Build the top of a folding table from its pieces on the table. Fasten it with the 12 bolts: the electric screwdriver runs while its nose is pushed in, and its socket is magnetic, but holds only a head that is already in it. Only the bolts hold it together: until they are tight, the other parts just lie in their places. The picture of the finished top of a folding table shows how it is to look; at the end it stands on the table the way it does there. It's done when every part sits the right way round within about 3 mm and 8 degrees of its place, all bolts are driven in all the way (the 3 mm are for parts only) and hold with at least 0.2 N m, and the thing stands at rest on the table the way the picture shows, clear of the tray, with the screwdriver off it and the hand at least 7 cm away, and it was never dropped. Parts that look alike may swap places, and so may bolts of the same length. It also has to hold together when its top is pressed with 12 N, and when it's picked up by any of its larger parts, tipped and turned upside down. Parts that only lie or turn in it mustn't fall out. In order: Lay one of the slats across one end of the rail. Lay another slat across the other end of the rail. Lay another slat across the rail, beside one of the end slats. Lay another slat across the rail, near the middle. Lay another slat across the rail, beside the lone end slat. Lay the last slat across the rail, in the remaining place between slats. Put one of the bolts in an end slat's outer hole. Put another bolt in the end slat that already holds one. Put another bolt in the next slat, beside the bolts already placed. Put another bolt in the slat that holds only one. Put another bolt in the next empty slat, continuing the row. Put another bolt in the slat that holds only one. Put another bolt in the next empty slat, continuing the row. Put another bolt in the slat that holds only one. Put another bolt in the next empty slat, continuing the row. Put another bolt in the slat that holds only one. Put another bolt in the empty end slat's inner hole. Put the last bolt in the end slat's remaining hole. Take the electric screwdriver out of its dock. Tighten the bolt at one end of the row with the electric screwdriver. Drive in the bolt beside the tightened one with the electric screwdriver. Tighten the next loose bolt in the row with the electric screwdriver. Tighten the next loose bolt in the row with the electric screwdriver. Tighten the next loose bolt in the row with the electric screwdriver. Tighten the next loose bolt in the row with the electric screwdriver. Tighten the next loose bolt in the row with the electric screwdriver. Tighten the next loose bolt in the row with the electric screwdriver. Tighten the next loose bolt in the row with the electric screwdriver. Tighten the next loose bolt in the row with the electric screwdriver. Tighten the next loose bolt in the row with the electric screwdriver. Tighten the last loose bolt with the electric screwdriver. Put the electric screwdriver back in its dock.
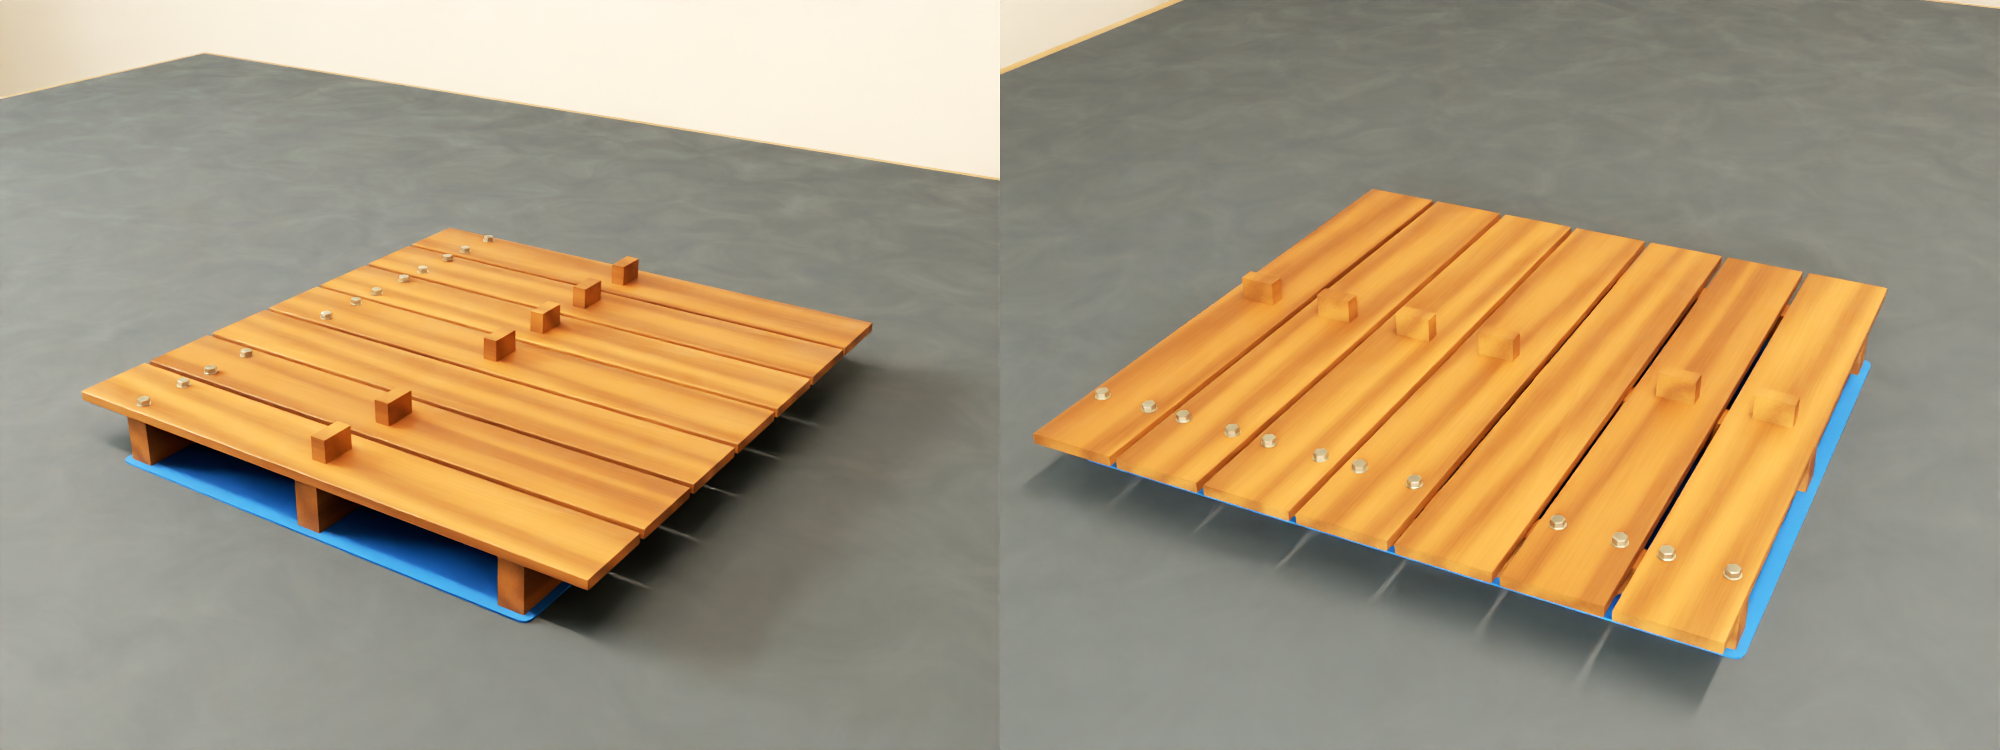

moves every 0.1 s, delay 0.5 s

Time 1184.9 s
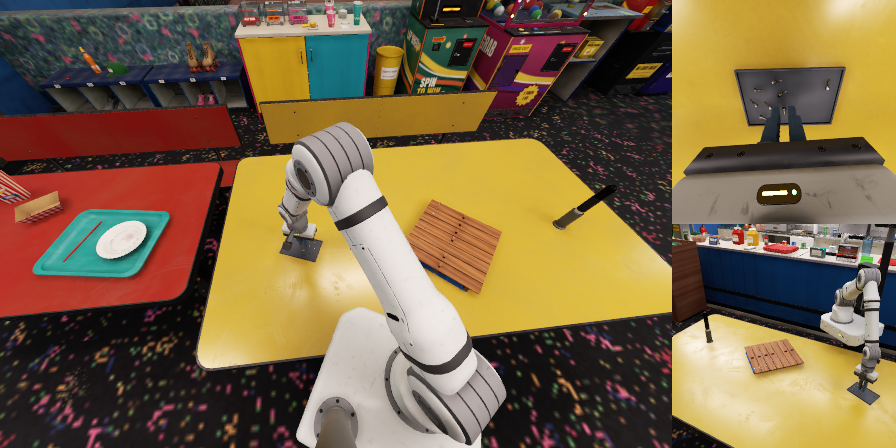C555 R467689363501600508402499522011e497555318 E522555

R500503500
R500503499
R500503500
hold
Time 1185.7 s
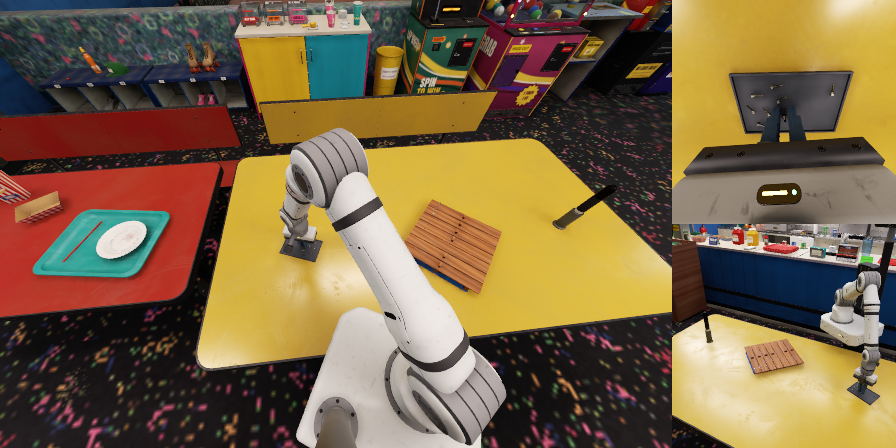C554 R467693363501600508402499522011e496558319 E522555

hold
hold
hold
hold
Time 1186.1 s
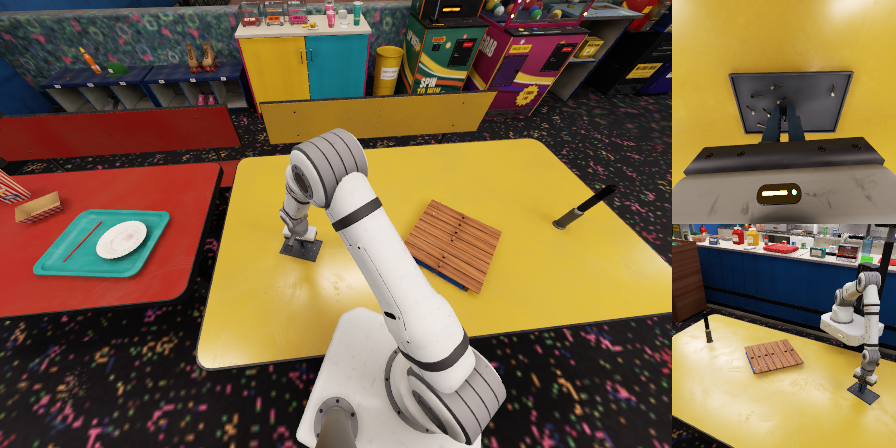C554 R467693363501600508402500522006e496558320 E522555

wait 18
R499500500
R499498501
R500492501
R502486501500499500500
R509481502500497498500
R517479504500494495500
R528480506499490491500
R537482508498486488500
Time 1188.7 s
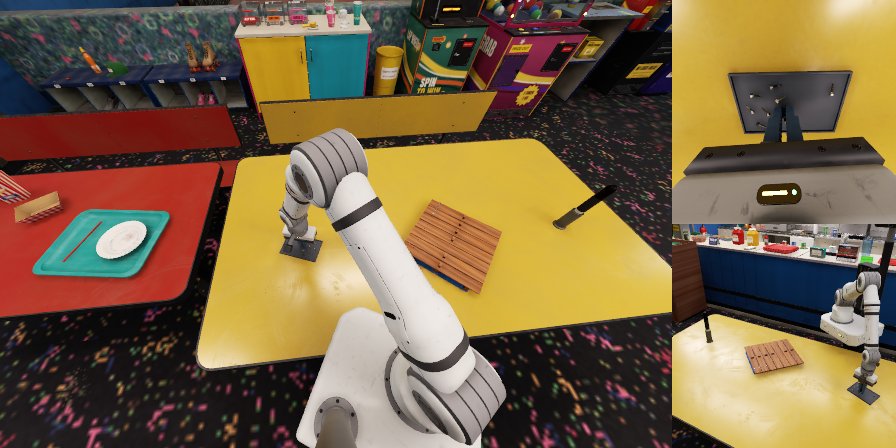C555 R467692363501600508402500522006e497557319 E522555

R542485510498484486500
R544486510498483486500
R545489510497483486500
R545491510495484485500
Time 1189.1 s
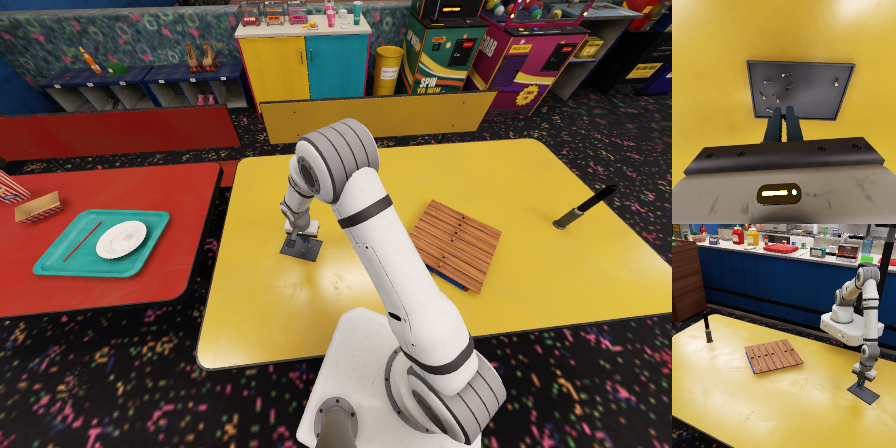C554 R474684365507599508401506513006e501551317 E522555

R545493511495484485500
R544493511494484485500
R544493510494484486500
R544493510493485486500
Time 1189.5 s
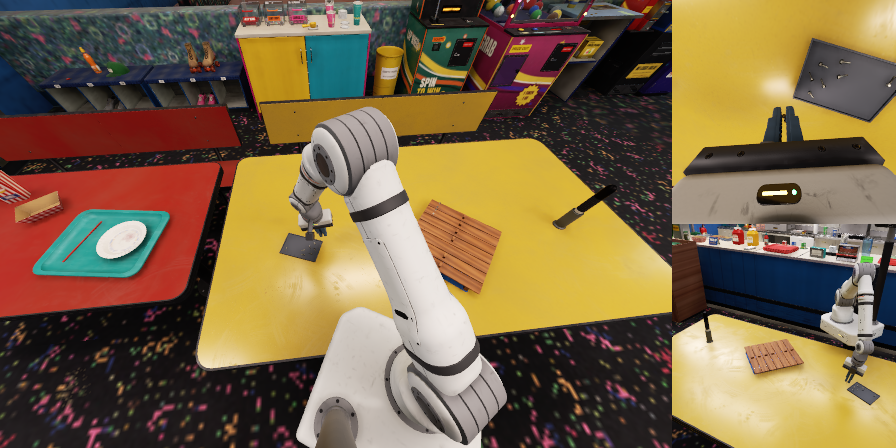C554 R491678369523597508404524489006e507548318 E522555

R544493509492485486500
R545493509491485485500
R544494509491486485500
R543495509491487486500
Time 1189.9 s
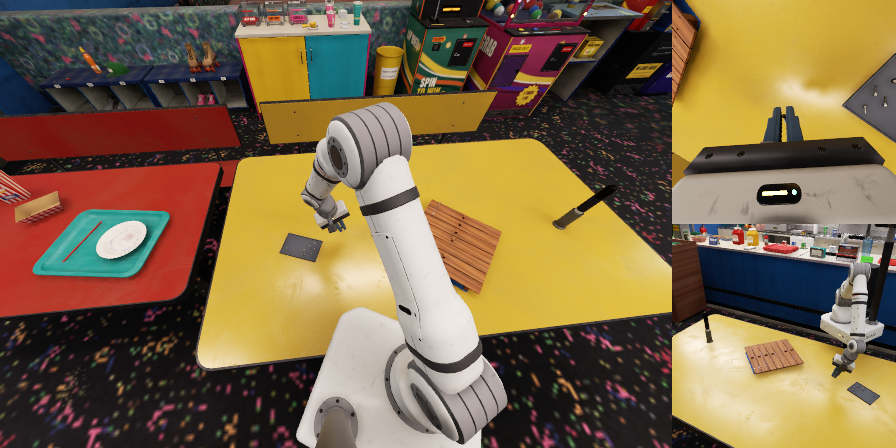C555 R509675373541591508415541466006e511548321 E522555

R543496509490487486500
R543496509489487486500
R544497509488487486500
R544497509488488486500
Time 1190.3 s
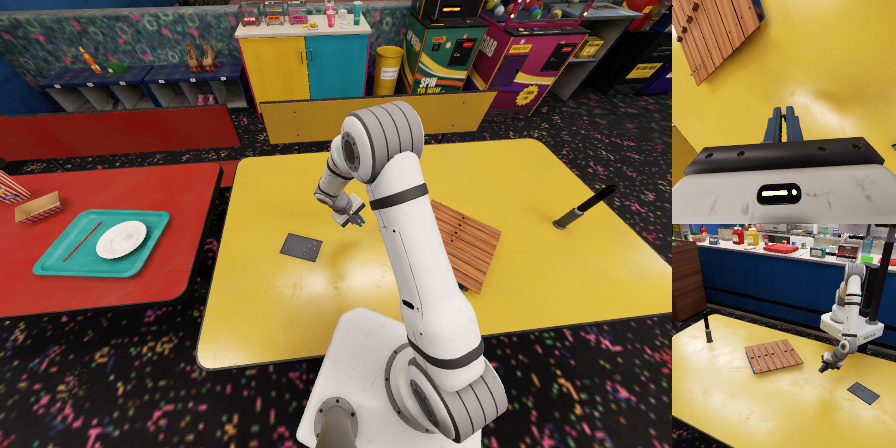C555 R527673377557582507434550444006e516550324 E522555

R543497509488489486500
R543498510487489486500
R544500510486490486500
R544501511486490486500
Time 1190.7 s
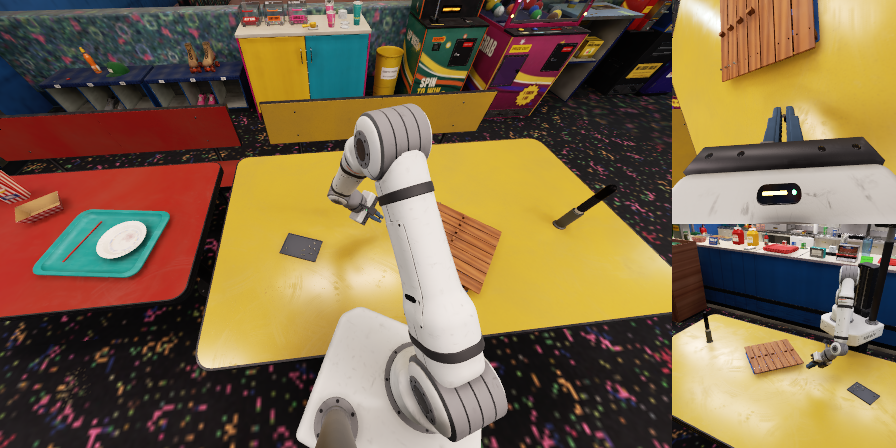C555 R545672380570571507456551426006e521553329 E522555

R543502511486491486500
R542502510486492486500
R542504509486493487500
R543506509485493487500
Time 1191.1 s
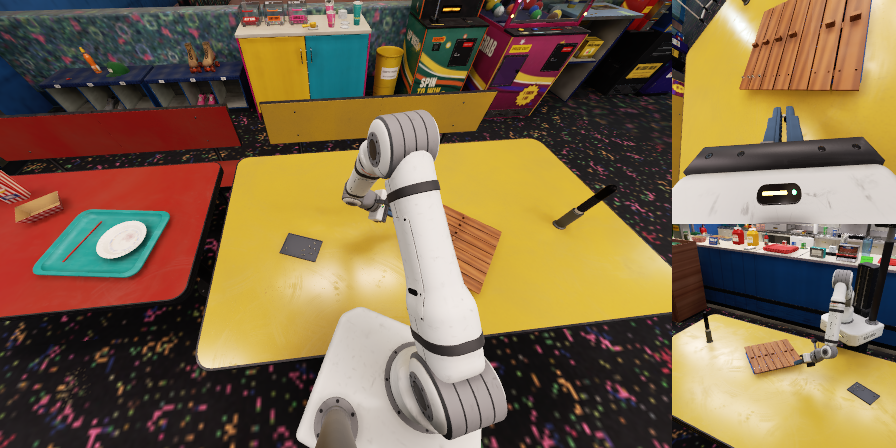C555 R563671385582557507478541412006e528559335 E522555

R541508508485494487500
R536510508486495488500
R526512506490496491500
R517513504494498494500
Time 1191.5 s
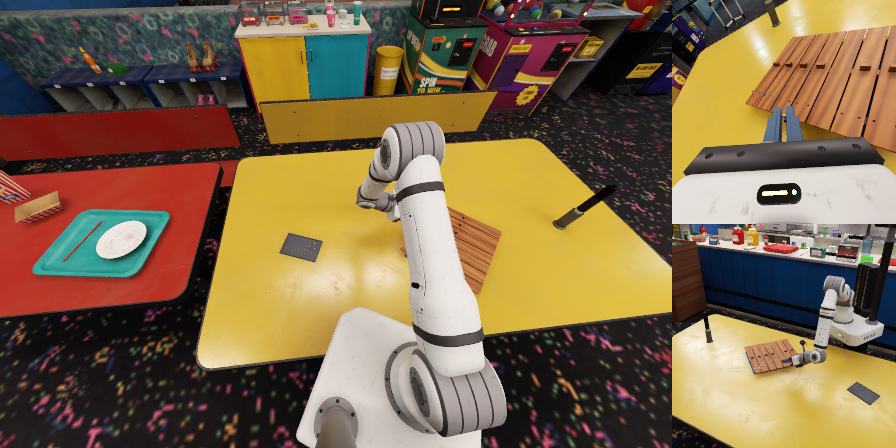C555 R581672389591542506496524403006e536567341 E522555

R509512502497499497500
R504509500
R501505499
hold
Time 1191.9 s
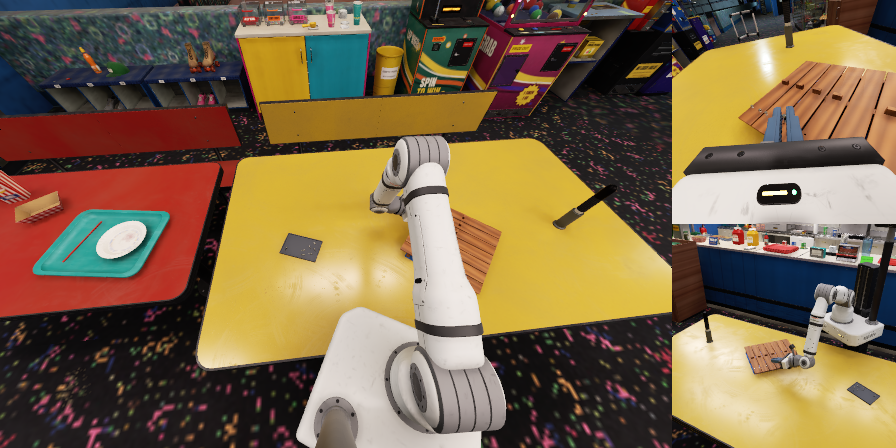C555 R596677392596528506505505400006e543578346 E522555

R500501500
hold
hold
hold
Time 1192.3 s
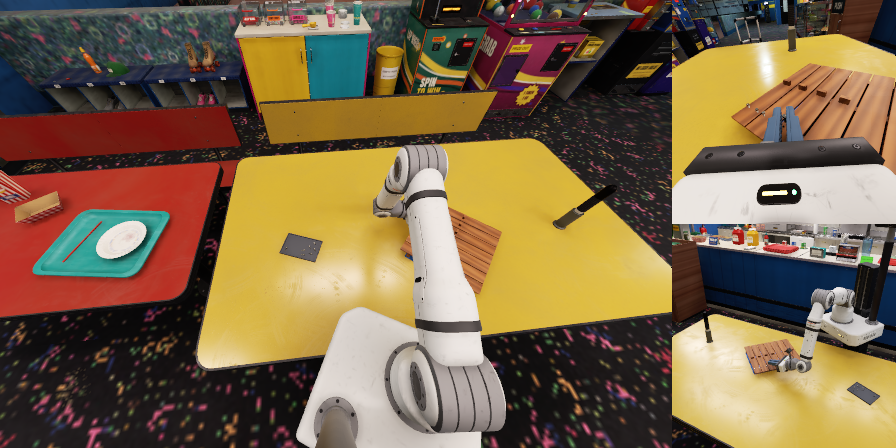C555 R598681393596525506506502400006e545583348 E522555

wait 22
R500501501
R500503503501499501500
R500504503
R500504501
R500504500
R500503500
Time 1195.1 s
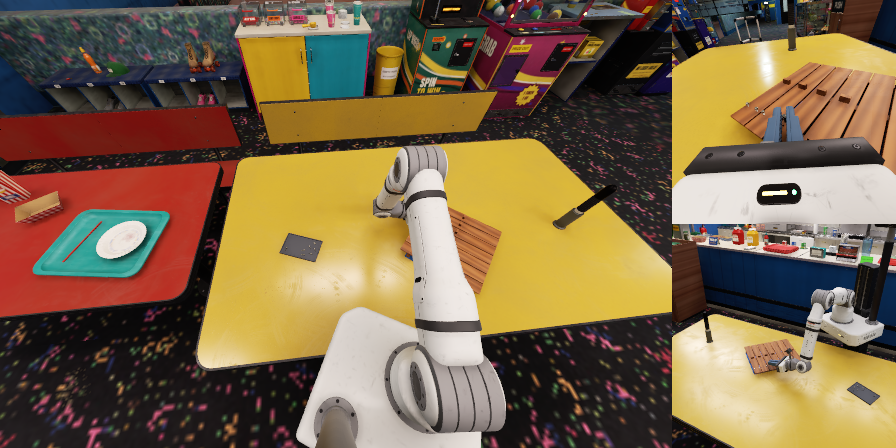C555 R598681393596526506506502400006e545583348 E522555

R500502501
hold
hold
R499500500
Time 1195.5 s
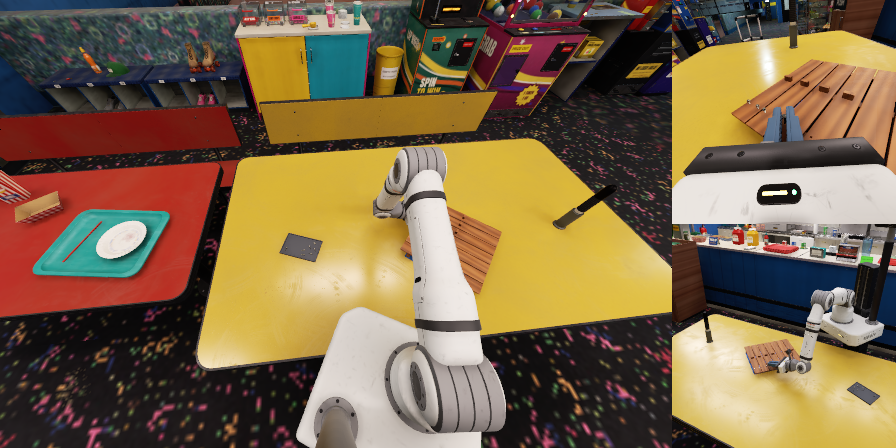C555 R598683393596526507507503400006e545584348 E522555

R499500499
R499501499
hold
R500501498
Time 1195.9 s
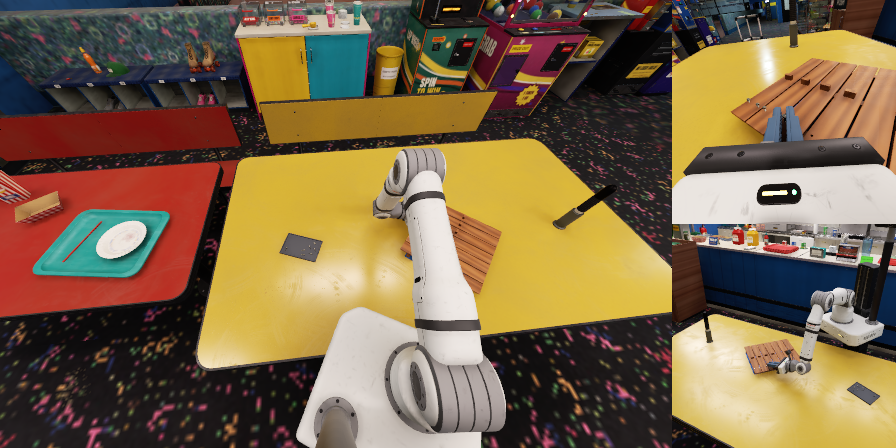C555 R598683394596526507507503400006e545585349 E522555

hold
R500501499
R501501499500501500500
R501501500
hold
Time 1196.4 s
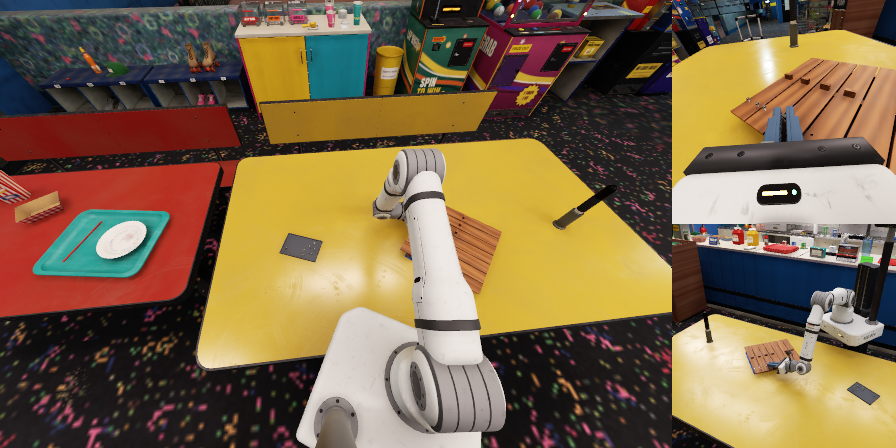C555 R598684393596526508507503400006e545585349 E522555

R500500501
R500501500
R499501500
R499502499
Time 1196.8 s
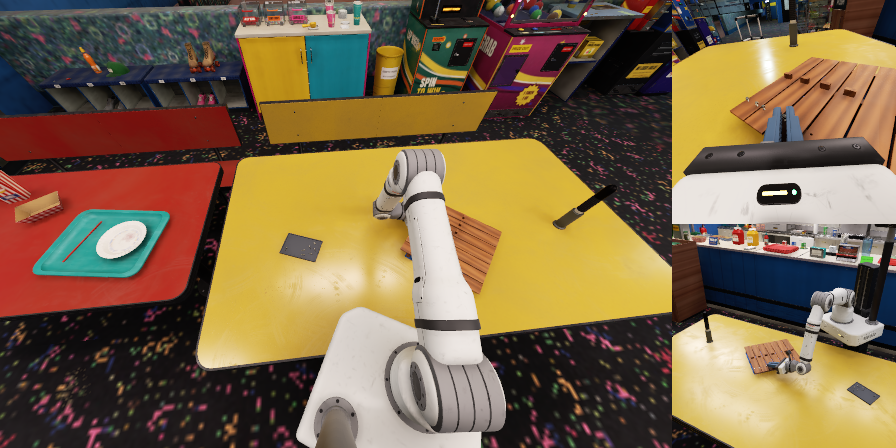C555 R599684393596526507506504400006e545586349 E522555

hold
R500502500
hold
hold
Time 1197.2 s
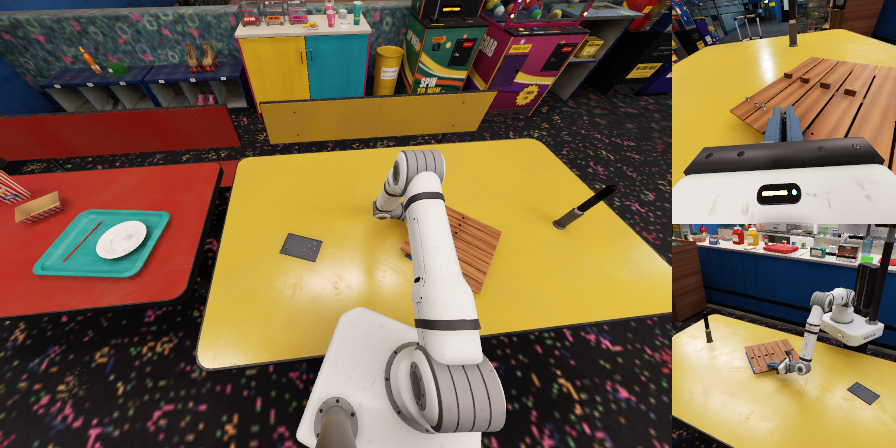C555 R598685394596526507506503400006e545586349 E522555

hold
R500501500
hold
hold
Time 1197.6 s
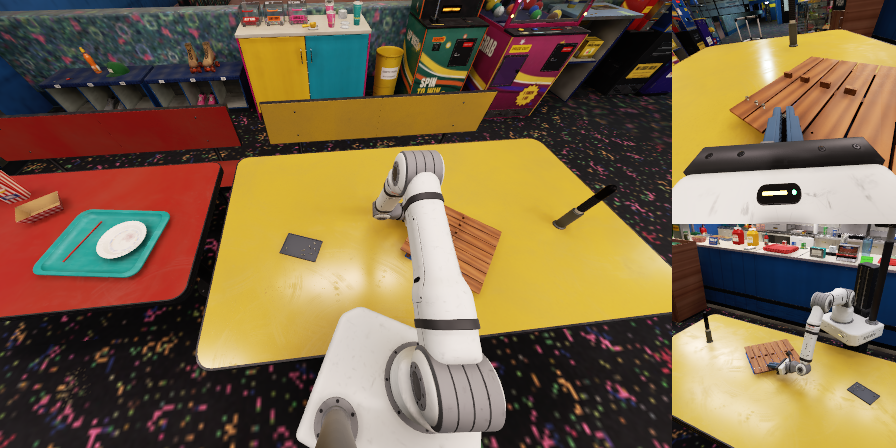C554 R598685394596526507506503400006e545587349 E522555

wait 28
R500501500500500500515
R500501500500500500505
hold
R500501499500500501500
hold
R500501500
hold
R500500500
